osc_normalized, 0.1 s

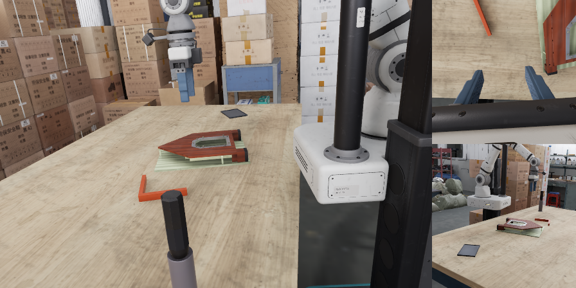R 111 495 270, 0 -1 -100, 99 -11 0, 62. Base. Camera -704 391 427, 94 5 -34, 2 -100 -8

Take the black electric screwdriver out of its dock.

[0.000, 0.000, 0.000, 0.000, 0.000, 0.000, -0.13, -0.114, 0.001, 0.003]
